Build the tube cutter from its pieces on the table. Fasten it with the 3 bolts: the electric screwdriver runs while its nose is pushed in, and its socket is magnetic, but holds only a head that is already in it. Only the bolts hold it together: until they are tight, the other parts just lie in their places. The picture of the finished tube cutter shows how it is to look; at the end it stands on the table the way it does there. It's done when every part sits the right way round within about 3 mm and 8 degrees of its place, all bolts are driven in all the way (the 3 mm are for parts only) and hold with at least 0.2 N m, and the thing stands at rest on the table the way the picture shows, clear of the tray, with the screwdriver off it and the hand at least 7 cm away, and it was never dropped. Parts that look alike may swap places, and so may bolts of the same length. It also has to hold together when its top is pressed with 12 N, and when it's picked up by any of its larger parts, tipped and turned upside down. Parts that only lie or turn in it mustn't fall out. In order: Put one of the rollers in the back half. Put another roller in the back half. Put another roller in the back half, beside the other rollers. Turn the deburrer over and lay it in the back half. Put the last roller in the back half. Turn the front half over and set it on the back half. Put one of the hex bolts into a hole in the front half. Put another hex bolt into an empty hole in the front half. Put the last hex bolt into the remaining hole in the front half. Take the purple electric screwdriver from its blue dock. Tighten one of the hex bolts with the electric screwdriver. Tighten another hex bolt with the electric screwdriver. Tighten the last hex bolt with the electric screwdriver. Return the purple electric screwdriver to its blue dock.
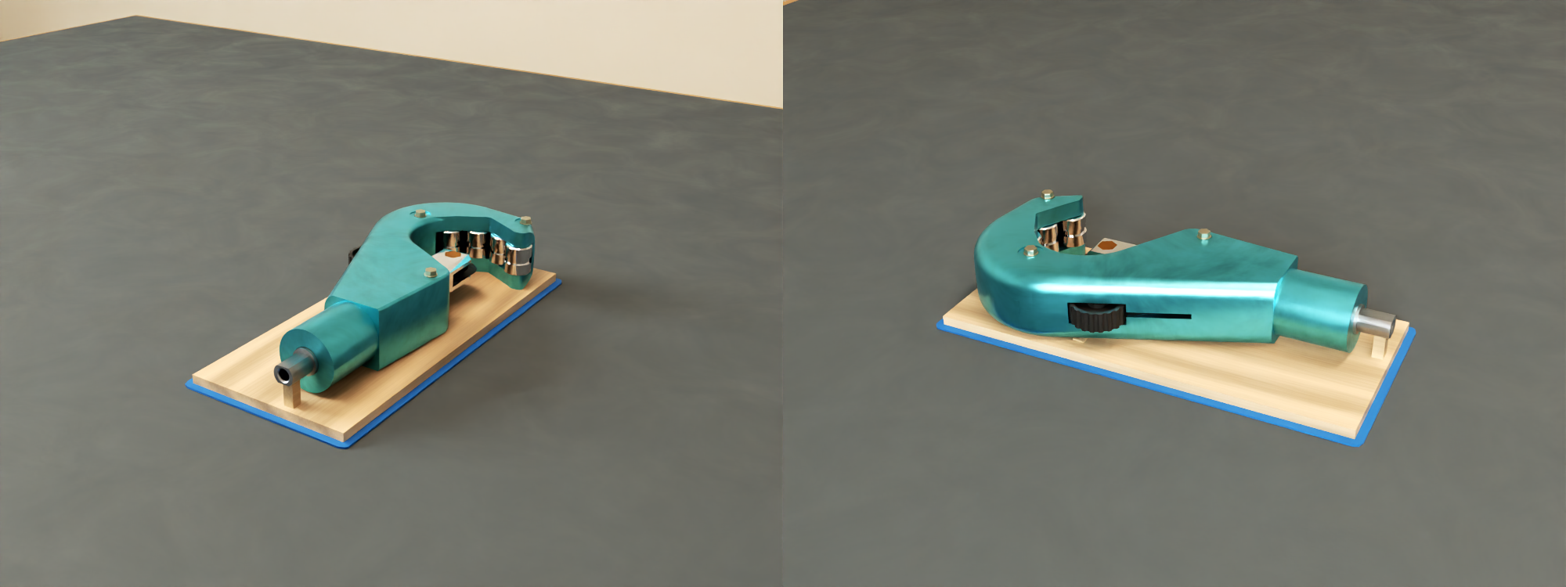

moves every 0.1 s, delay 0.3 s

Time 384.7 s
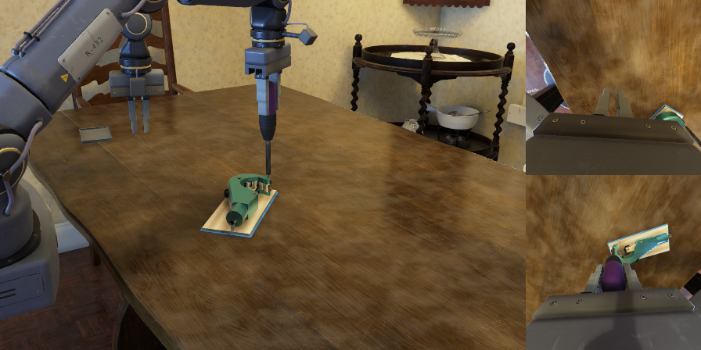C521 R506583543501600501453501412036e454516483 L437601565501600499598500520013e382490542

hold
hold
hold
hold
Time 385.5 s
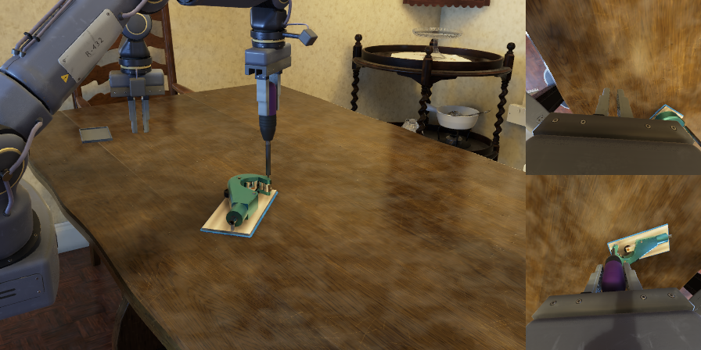C521 R506584543500600501453501412036e454516483 L437601565501600499598500520013e382490542

hold
hold
hold
hold
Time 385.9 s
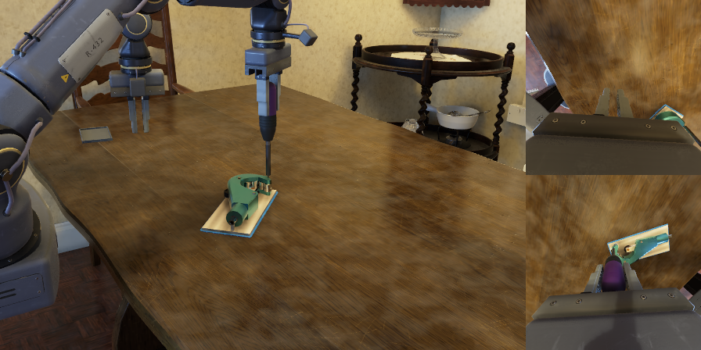C521 R506584543500600501453501412036e454516483 L437601565501600499598500520013e382490542

hold
hold
hold
R501505499
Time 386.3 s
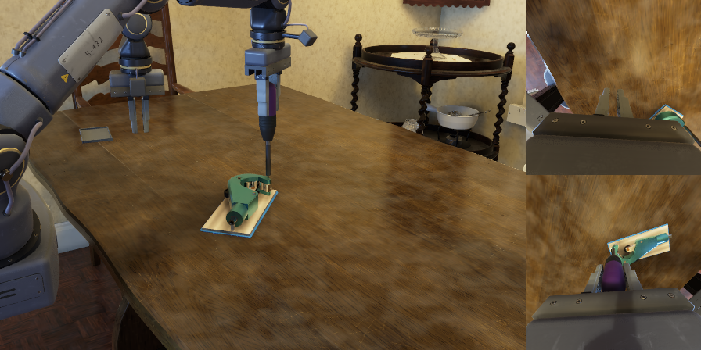C521 R506584543500600501453501412036e454516483 L437601565501600499598500520013e382490542

hold
hold
hold
hold
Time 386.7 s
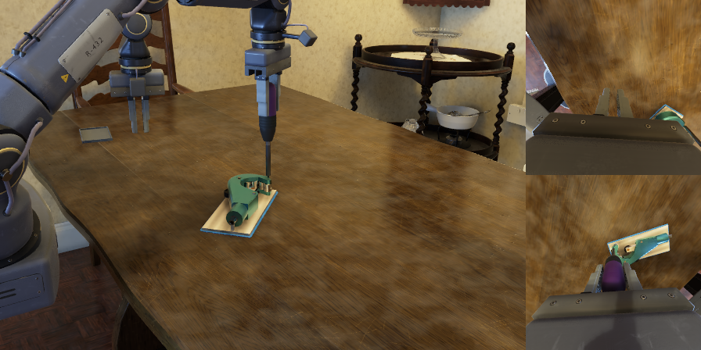C521 R506584543500600500453501412036e454516483 L437601565501600499598500520013e382490542

hold
R500505499
hold
hold
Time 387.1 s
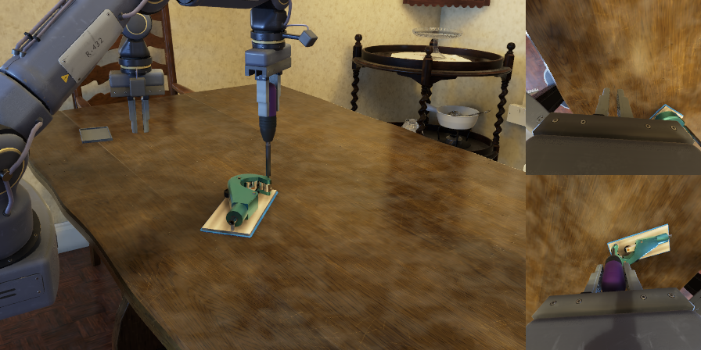C521 R506584543500600500453501412036e454516483 L437601565501600499598500520013e382490542

hold
hold
hold
hold
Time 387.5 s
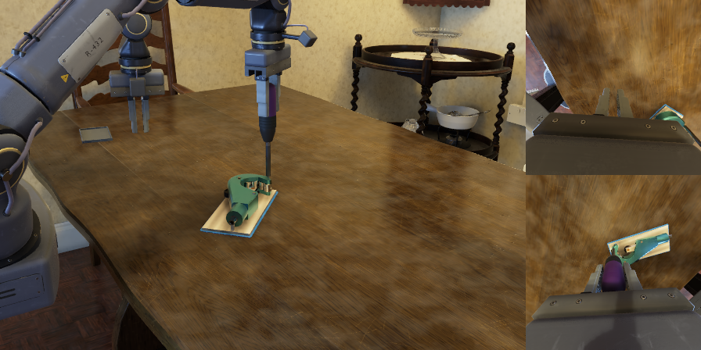C521 R506584543501600501453501412036e454516483 L437601565501600499598500520013e382490542

R501505499
hold
hold
hold
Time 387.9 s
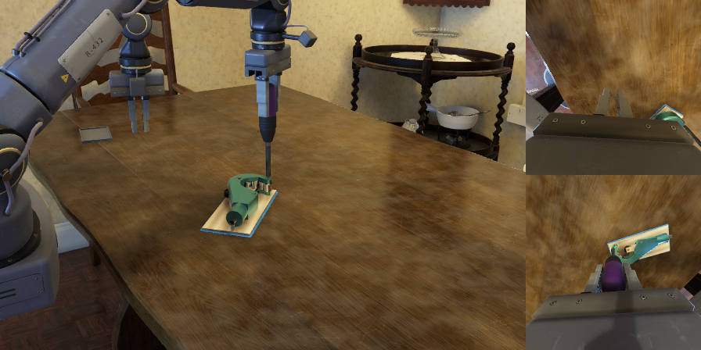C521 R506584543501600501453501412036e454516483 L437601565501600499598500520013e382490542

R500505499
hold
hold
hold
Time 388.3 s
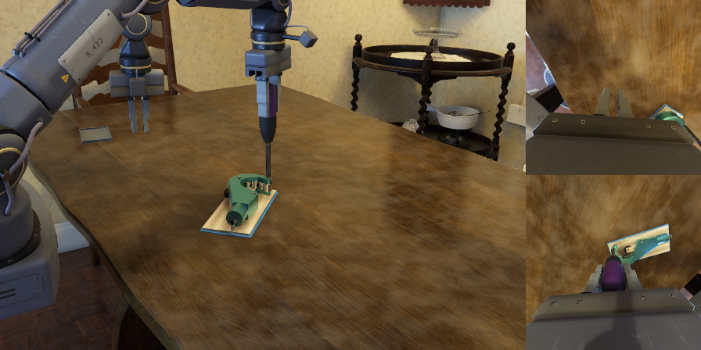C521 R506584543500600501453501412036e454516483 L437601565501600499598500520013e382490542

hold
hold
hold
R501505499
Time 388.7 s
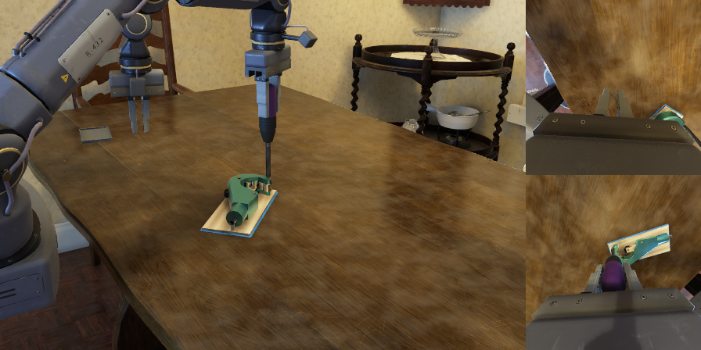C521 R506584543501600501453501412036e454516483 L437601565501600499598500520013e382490542

hold
hold
R500505499
hold
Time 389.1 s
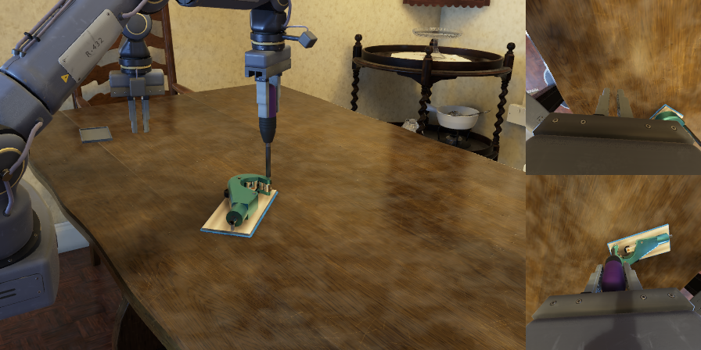C521 R506585543500600500453501412036e454516483 L437601565501600499598500520013e382490542

hold
hold
hold
hold
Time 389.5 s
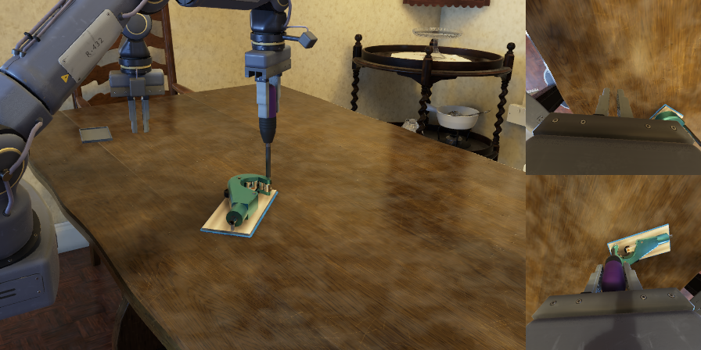C521 R506585543501600501453501412036e454516483 L437601565501600499598500520013e382490542

hold
hold
hold
hold
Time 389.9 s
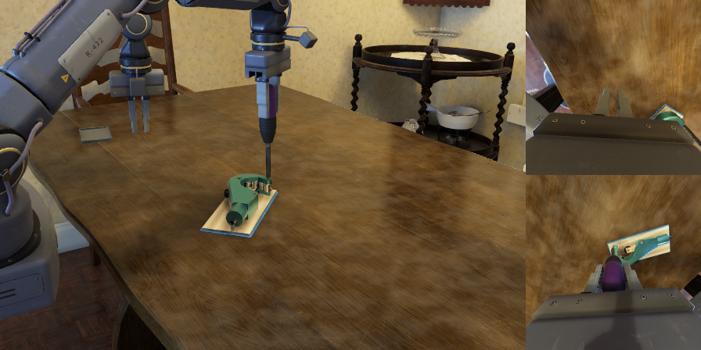C521 R506585543501600500454501411036e454516483 L437601565501600499598500520013e382490542

R500505499
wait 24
R500504499
R500499499
R500491498
R501479493500496499500
R503467484500492499500
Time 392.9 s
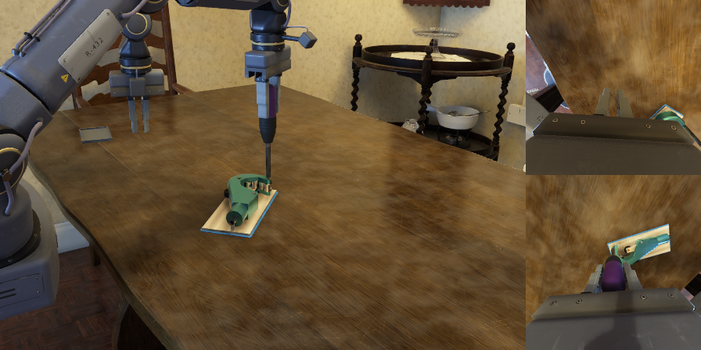C521 R506585543501600501453501412036e454516483 L437601565501600499598500520013e382490542

R505464470500489500500
R507470458500486500500
R509477450500485500500
R509480448500486500500
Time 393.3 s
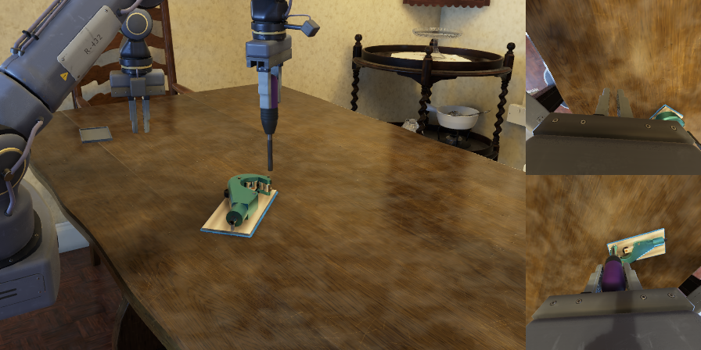C521 R507575539501600501460501408036e453510478 L437601565501600499598500520013e382490542

R509484447499487501500
R509486449499487500500
R510487447500487500500
R510487447500487500500
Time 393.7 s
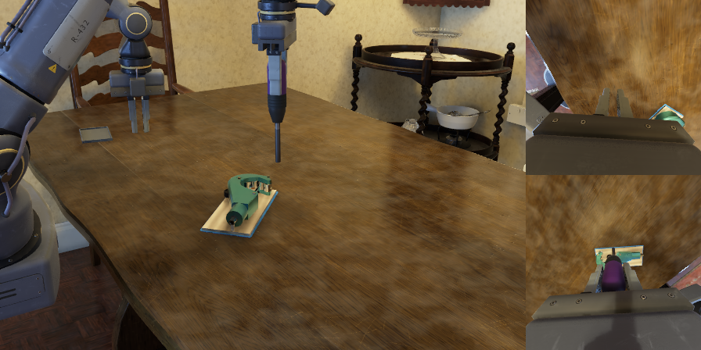C521 R511566518501600501479501402036e452501462 L437601564501600499598500520013e382490542

R510488445500487500500
R509490447500488500500
R510491446500488500500
R511491445499488500500
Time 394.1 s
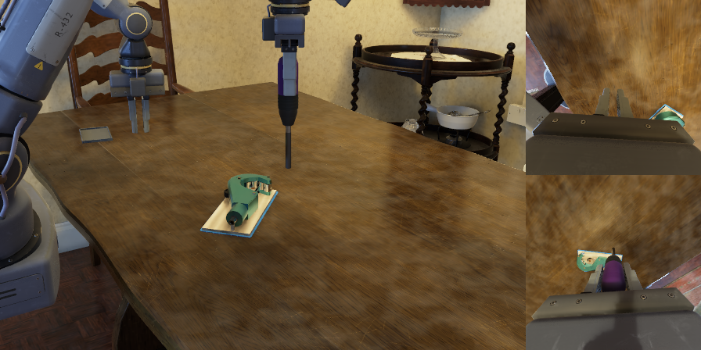C521 R515562496501600501499501400036e450496447 L437601564501600499598500520013e382490542

R510492447499488500500
R509491447500488500500
R509492447500488500500
R509492445500487500500
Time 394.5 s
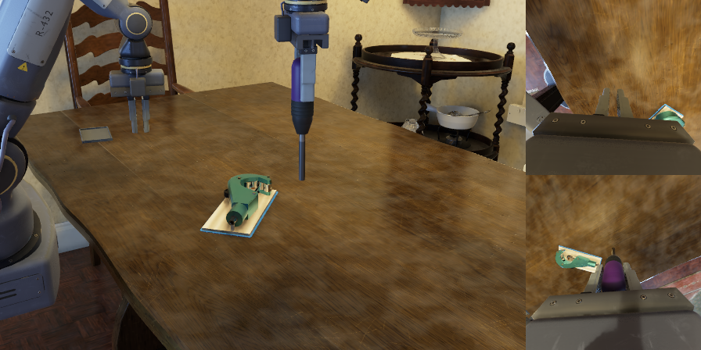C521 R519559476501600501514501401036e449494438 L437601564501600499598500520013e382490542

R509494446499487500500
R509494444499488499500
R509495445500488499500
R510495445500487500500
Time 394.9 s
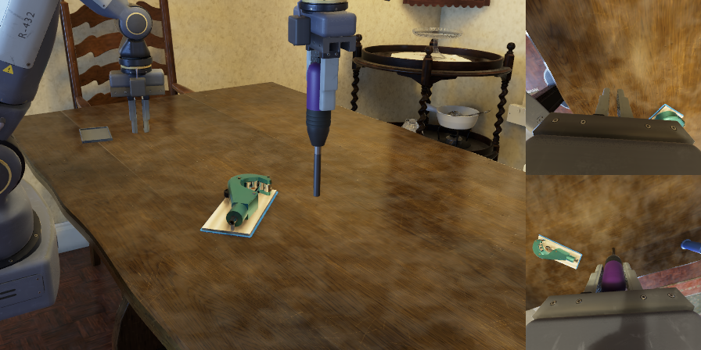C521 R523556454500600501532501405036e447493429 L437601564501600499598500520013e382490542

R511495445500487500500
R511495447499487500500
R510495445500487499500
R509497445500487499500
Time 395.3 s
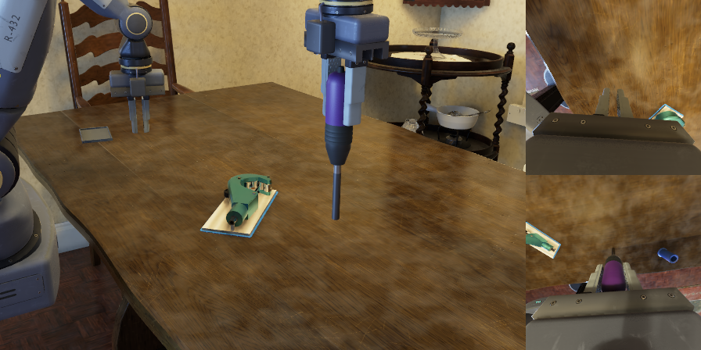C521 R527555428500600501550501414036e449495422 L437601564501600499598500520013e382490542

R509499445500487499500
R508500447499487500500
R508501448499487500500
R508503448499486499500
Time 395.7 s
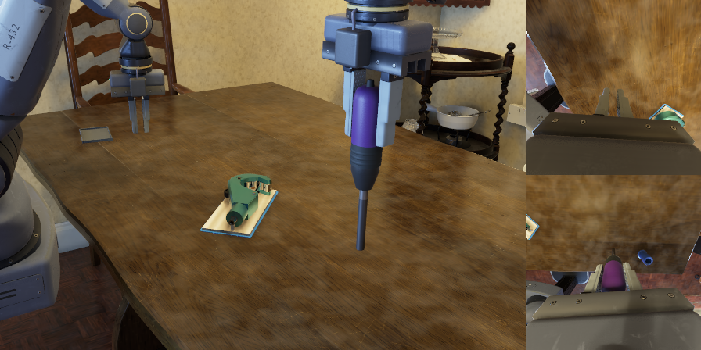C521 R531554405501600501566501425036e455500416 L437601564501600499598500520013e382490542

R507508452500486499500
R506512458500486500500
R504517467499488500500
R503519480499490499500
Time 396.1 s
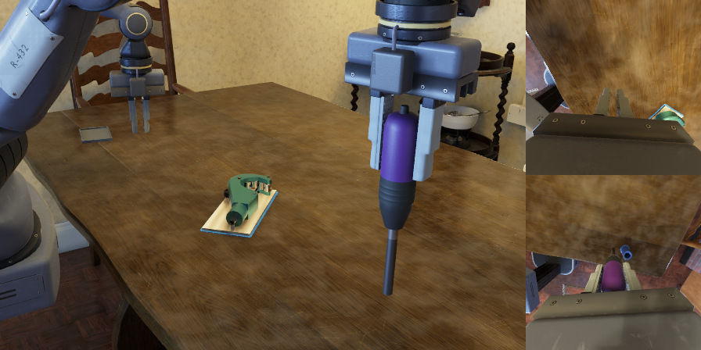C521 R535556383501600501579500439036e463511409 L437601564501600499598500520013e382490542

R500515491500494499500
R498509498
R498503500
hold
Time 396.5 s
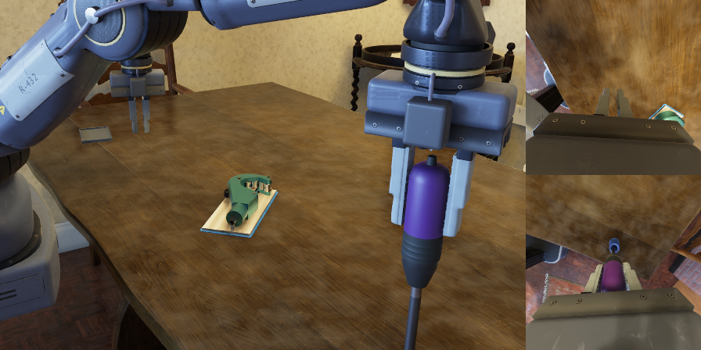C521 R537562371500600501587500451036e467518404 L437601564501600499598500520013e382490542

hold
hold
hold
hold
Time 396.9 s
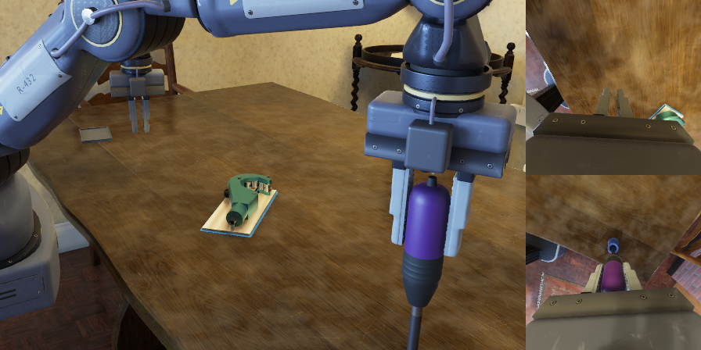C521 R537566370501600501588500453036e467518403 L437601564501600499598500520013e382490542

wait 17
R498499501
R498504501499500500500
R498511501
R498519501
R498525501
R498529500
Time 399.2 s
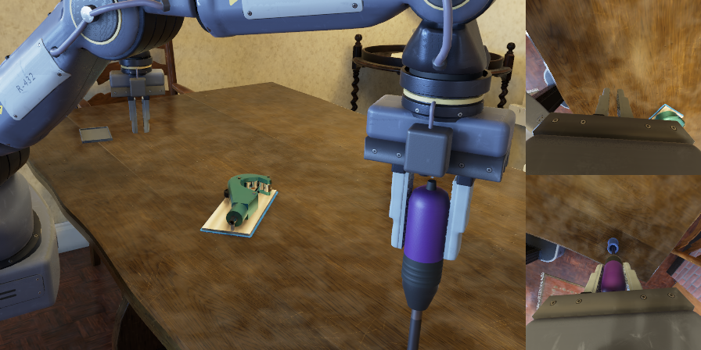C521 R537568370501600500588500453036e466517404 L437601564501600499598500520013e382490542

R498529499
R498528500
R498524501
R498518501
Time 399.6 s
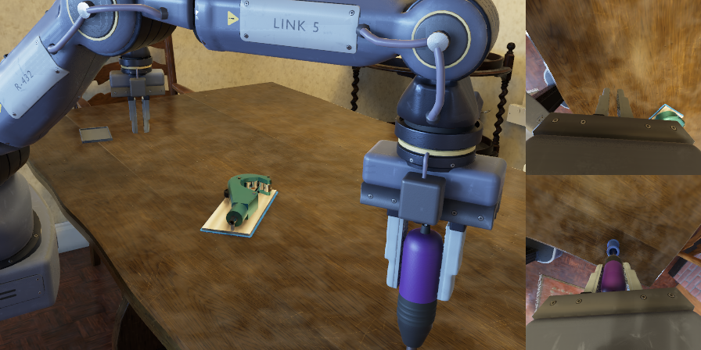C521 R537579370500600500588500453036e466516404 L437601564501600499598500520013e382490542

R498511501
hold
hold
R499497500499500500500
